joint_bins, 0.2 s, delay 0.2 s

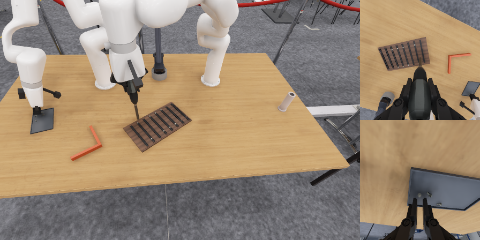R joints 40 -24 -101 153 -87 23 -99, 298 -623 797, 14 -29 -95, 90 43 0, 10. L joints 28 30 29 65 -14 89 77, 472 -109 1073, -1 2 -100, 38 -93 -2, 30. Camera 1005 -18 1514, -63 11 -77, 11 99 6

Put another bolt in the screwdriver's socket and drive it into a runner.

131 127 125 127 126 129 130 30 128 128 128 128 128 128 128 0
